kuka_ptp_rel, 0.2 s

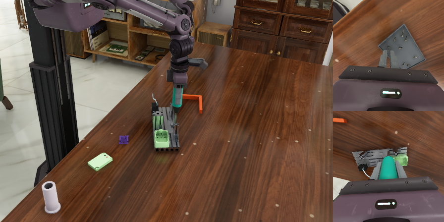R joints 103 17 -128 77 -59 20 -54, 561 -124 187, 0 -1 -100, 43 -90 0, 36. L joints 57 78 -95 75 -52 3 53, 369 557 39, 0 1 -100, 57 82 1, 8. Torso joints 804. Base. Camera 901 -1229 873, -27 79 -54, 93 35 4

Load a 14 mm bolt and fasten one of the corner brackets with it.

R: PTP_REL {A1 -0.31, A2 -0.28, A3 -0.04, A4 -0.57, A5 0.08, A6 0.06, A7 -0.17}
R: GRIP(26.2)
L: GRIP(8.9)
